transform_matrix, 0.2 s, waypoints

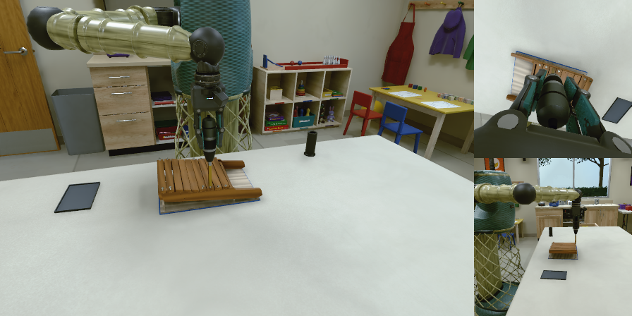R 745 -11 217, 0 0 -100, 18 -98 0, 35. Base. Camera 1463 4 517, -89 8 -45, 8 100 2
matrix: 0.984 0.180 0.000 0.745 0.180 -0.984 0.000 -0.011 0.000 0.000 -1.000 0.217; gripper: 0.035
base: 0.000 0.000 0.000

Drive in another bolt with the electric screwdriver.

matrix: 0.984 0.180 0.001 0.746 0.180 -0.984 -0.003 -0.009 0.001 0.003 -1.000 0.218; gripper: 0.025
